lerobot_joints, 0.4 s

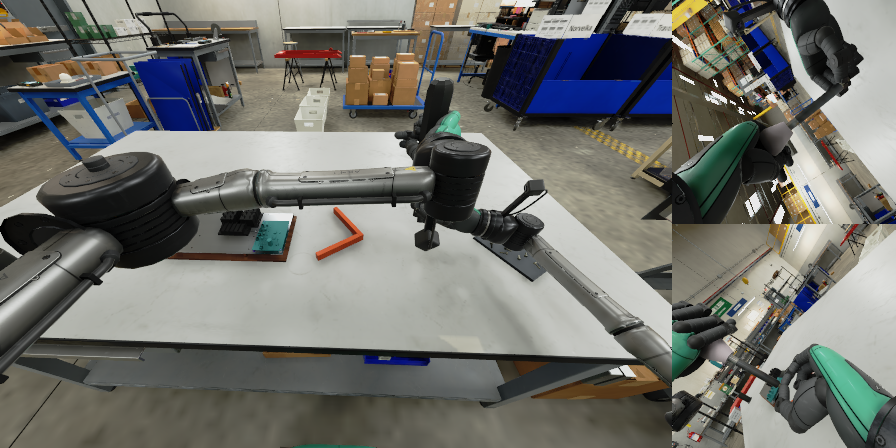R joints 43 45 -29 80 144 -60 1, 567 -149 125, -34 94 7, 94 34 0, 0, tips 18 40 106, 19 52 108, 6 44 69, -10 41 62, -22 40 56. L joints 102 5 -86 97 7 -83 -3, 613 -112 256, 87 47 -14, -46 88 6, 0, tips 16 -62 116, 22 -47 118, 5 -32 116, -10 -38 76, -22 -36 73. Torso joints 149. Base. Head 2 29. Camera 201 2 431, 72 2 -69, 3 -100 -1
{"right_j1.pos": 43.1, "right_j2.pos": 44.7, "right_j3.pos": -29.2, "right_j4.pos": 79.9, "right_j5.pos": 144.1, "right_j6.pos": -60.1, "right_j7.pos": 0.9, "right_grip.pos": 0, "right_thumb_x.pos": 17.6, "right_thumb_y.pos": 39.9, "right_thumb_z.pos": 106.0, "right_index_x.pos": 19.1, "right_index_y.pos": 51.6, "right_index_z.pos": 107.7, "right_middle_x.pos": 6.5, "right_middle_y.pos": 43.9, "right_middle_z.pos": 69.3, "right_ring_x.pos": -9.8, "right_ring_y.pos": 40.6, "right_ring_z.pos": 61.6, "right_little_x.pos": -21.6, "right_little_y.pos": 39.6, "right_little_z.pos": 55.8, "left_j1.pos": 101.8, "left_j2.pos": 5.1, "left_j3.pos": -85.9, "left_j4.pos": 96.8, "left_j5.pos": 6.8, "left_j6.pos": -83.0, "left_j7.pos": -3.1, "left_grip.pos": 0, "left_thumb_x.pos": 15.9, "left_thumb_y.pos": -61.9, "left_thumb_z.pos": 116.3, "left_index_x.pos": 22.2, "left_index_y.pos": -46.7, "left_index_z.pos": 118.2, "left_middle_x.pos": 4.5, "left_middle_y.pos": -32.1, "left_middle_z.pos": 116.2, "left_ring_x.pos": -9.7, "left_ring_y.pos": -37.8, "left_ring_z.pos": 75.6, "left_little_x.pos": -22.4, "left_little_y.pos": -36.3, "left_little_z.pos": 73.0, "t1.pos": 149.1, "forward.pos": 0.0, "left.pos": 0.0, "turn_left.pos": 0.0, "pan.pos": 1.5, "tilt.pos": 28.9}

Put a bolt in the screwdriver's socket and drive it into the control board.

{"right_j1.pos": 43.0, "right_j2.pos": 44.7, "right_j3.pos": -29.2, "right_j4.pos": 80.0, "right_j5.pos": 144.1, "right_j6.pos": -60.0, "right_j7.pos": 0.9, "right_grip.pos": 0, "right_thumb_x.pos": 19.6, "right_thumb_y.pos": 43.9, "right_thumb_z.pos": 104.0, "right_index_x.pos": 20.1, "right_index_y.pos": 47.7, "right_index_z.pos": 105.7, "right_middle_x.pos": 6.4, "right_middle_y.pos": 43.8, "right_middle_z.pos": 69.1, "right_ring_x.pos": -9.8, "right_ring_y.pos": 41.6, "right_ring_z.pos": 60.6, "right_little_x.pos": -21.5, "right_little_y.pos": 40.0, "right_little_z.pos": 55.2, "left_j1.pos": 100.9, "left_j2.pos": 13.4, "left_j3.pos": -85.4, "left_j4.pos": 102.1, "left_j5.pos": 7.4, "left_j6.pos": -64.7, "left_j7.pos": -6.6, "left_grip.pos": 1, "left_thumb_x.pos": 24.4, "left_thumb_y.pos": -74.0, "left_thumb_z.pos": 109.0, "left_index_x.pos": 19.2, "left_index_y.pos": -36.2, "left_index_z.pos": 111.9, "left_middle_x.pos": 4.2, "left_middle_y.pos": -31.7, "left_middle_z.pos": 116.2, "left_ring_x.pos": -9.9, "left_ring_y.pos": -39.8, "left_ring_z.pos": 65.9, "left_little_x.pos": -21.2, "left_little_y.pos": -39.3, "left_little_z.pos": 59.4, "t1.pos": 149.3, "forward.pos": 0.0, "left.pos": -0.2, "turn_left.pos": 0.0, "pan.pos": 1.6, "tilt.pos": 28.9}
